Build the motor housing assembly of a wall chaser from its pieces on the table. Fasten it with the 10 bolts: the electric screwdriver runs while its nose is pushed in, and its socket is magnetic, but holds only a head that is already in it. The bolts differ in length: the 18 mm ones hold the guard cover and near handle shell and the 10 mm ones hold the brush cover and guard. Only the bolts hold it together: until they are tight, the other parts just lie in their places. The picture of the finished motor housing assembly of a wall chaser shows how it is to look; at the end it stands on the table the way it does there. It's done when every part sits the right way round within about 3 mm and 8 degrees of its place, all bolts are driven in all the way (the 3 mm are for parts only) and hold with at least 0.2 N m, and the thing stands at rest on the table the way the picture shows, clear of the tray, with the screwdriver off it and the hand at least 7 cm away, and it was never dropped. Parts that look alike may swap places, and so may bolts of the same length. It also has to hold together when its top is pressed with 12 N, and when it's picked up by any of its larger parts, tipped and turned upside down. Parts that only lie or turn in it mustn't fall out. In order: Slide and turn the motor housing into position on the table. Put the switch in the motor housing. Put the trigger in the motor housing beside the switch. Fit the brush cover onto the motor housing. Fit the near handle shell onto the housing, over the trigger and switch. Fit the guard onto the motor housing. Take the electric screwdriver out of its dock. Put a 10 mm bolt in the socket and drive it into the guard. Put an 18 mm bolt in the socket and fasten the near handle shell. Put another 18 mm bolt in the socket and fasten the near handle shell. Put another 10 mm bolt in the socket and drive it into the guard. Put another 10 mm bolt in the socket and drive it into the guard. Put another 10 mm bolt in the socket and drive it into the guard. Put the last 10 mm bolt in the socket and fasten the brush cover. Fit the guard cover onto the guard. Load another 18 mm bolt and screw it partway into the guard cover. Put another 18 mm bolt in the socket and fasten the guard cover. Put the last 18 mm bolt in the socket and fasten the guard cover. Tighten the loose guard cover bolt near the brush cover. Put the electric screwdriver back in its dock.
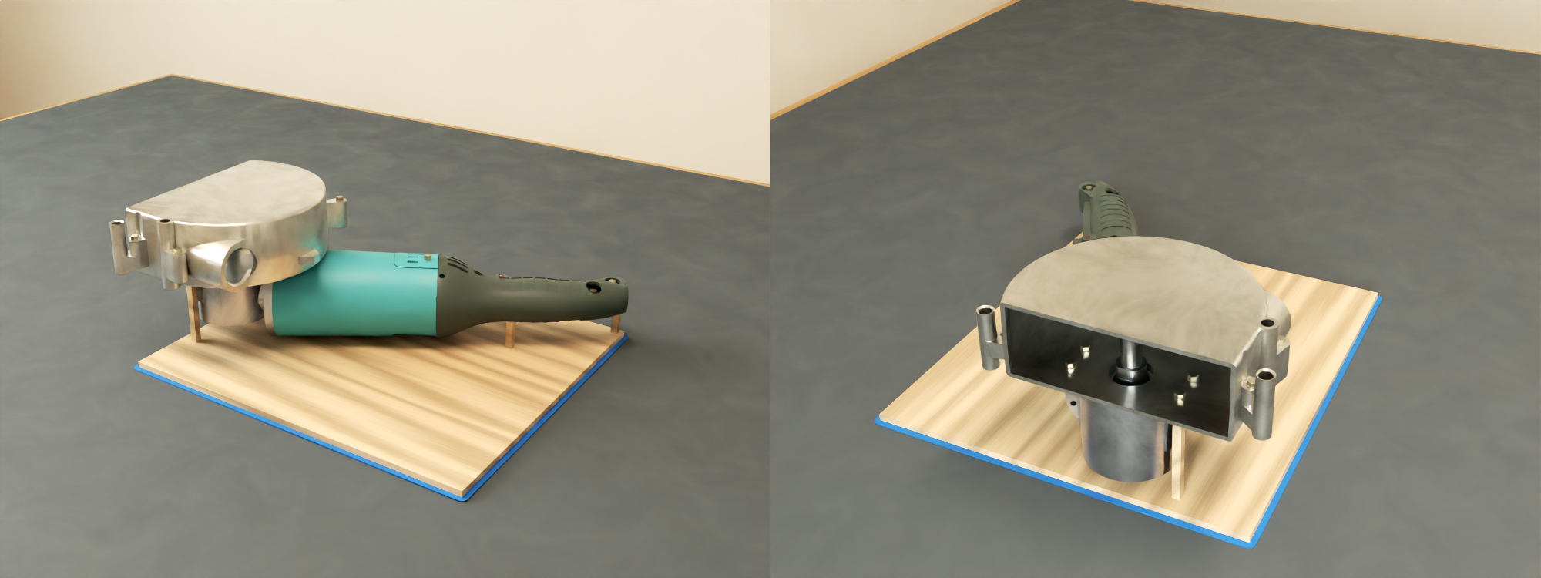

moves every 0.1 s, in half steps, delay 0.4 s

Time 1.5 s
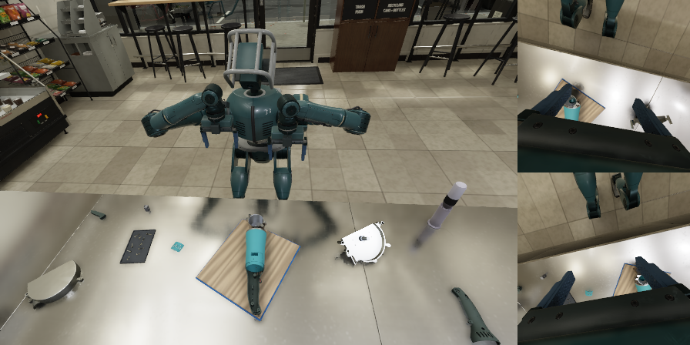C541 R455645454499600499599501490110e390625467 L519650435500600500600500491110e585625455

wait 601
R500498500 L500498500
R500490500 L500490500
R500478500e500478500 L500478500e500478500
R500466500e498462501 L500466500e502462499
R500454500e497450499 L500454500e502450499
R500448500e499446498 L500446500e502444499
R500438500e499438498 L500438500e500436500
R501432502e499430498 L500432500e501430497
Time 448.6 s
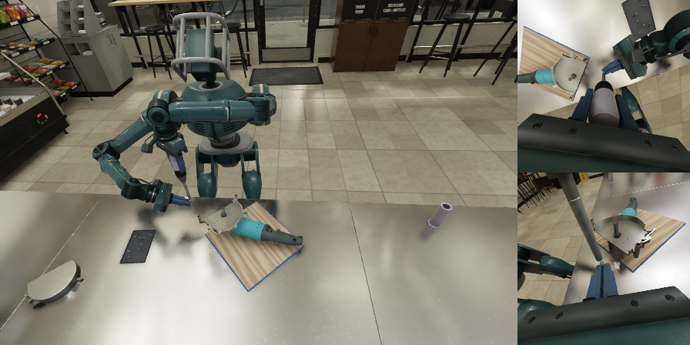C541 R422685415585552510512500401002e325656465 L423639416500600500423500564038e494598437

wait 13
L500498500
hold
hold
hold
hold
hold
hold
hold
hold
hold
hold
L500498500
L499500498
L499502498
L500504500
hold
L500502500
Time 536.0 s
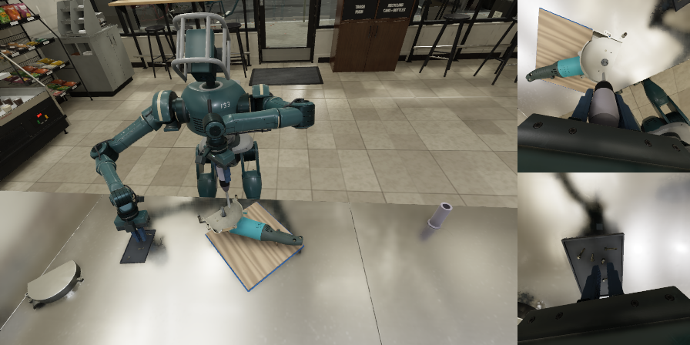C541 R371711391503598483599500515013e326654462 L461652415499600500429500571038e531606440

hold
hold
hold
hold
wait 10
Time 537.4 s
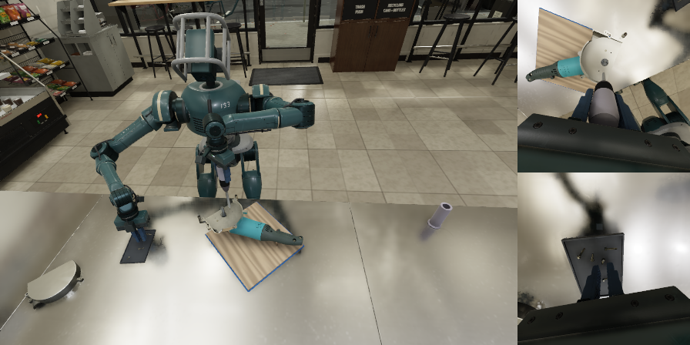C541 R371711391503598483599500515013e326654462 L461652415499600500429500571038e531606440

hold
hold
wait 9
R500502500 L500498500
R500506500 L500500500
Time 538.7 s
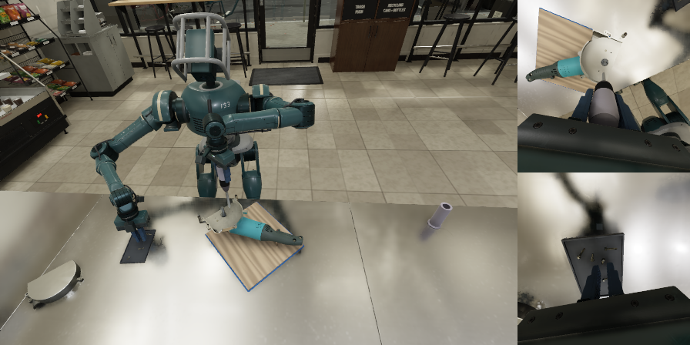C541 R371711391503598483599500515013e326654462 L461652415499600500429500571038e531606440

R500508500 L500502500
R500510500 L500502500
R500510500 L500502500
R500508500
R500504500 L501502502
R500502500500500500496 L501502502
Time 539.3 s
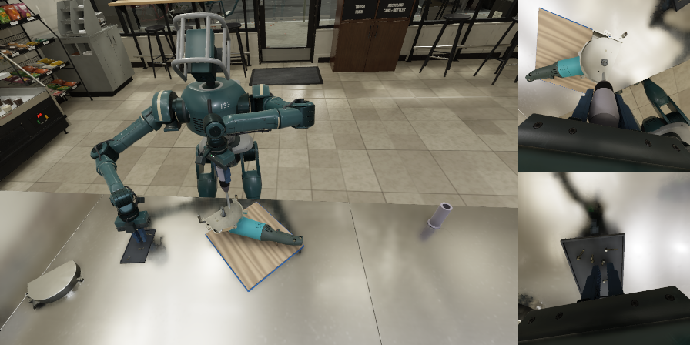C541 R371712391503598483599500515013e326654462 L461653415499600500429500571038e531606440

L500502500
R501502502500500500497
hold
R500502500500500500497
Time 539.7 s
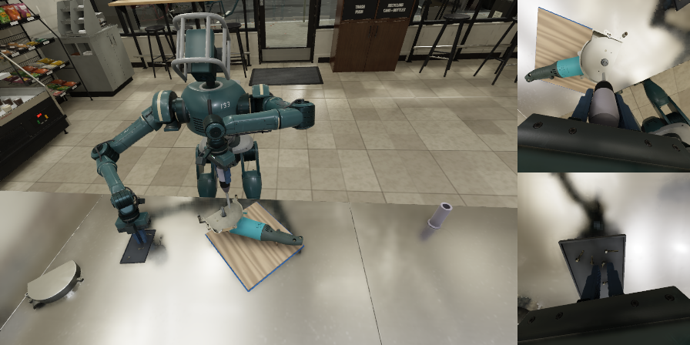C541 R371714391503598483599500515013e327655462 L461654415499600500429500571038e531606440

hold
hold
R500500500
hold
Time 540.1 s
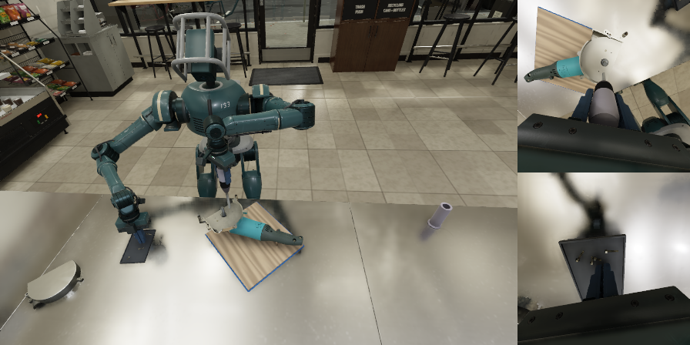C541 R371714391502598483599500515000e326655462 L461654415499600500429500571038e531606440

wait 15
R500500500500500500514
R500494500 L500500500
R500488500 L500502500
R498480501500502500500 L500506500
R498476501 L498510501
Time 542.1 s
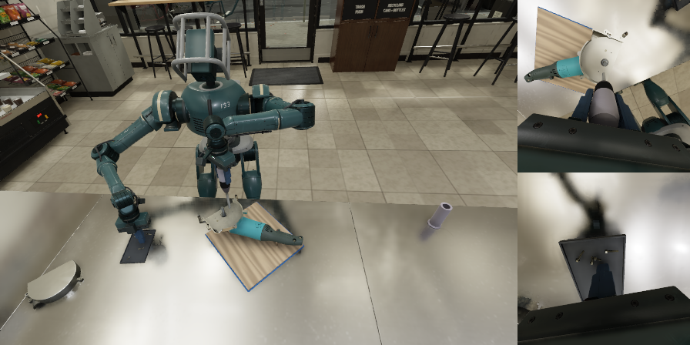C541 R371714391503598483599500515000e326655462 L461654415499600500429500571038e531606440

R499480498500504500500 L498510501
R499490498 L498514501
R501504497500502500500 L500512500
R500514500 L500510500
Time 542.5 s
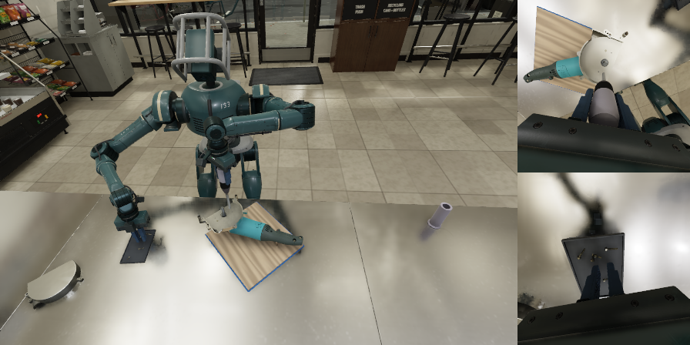C541 R370711391502598483599500514014e326654462 L461655415499600500429500571038e531607440

R500516500
R500512500 L500510500
hold
hold
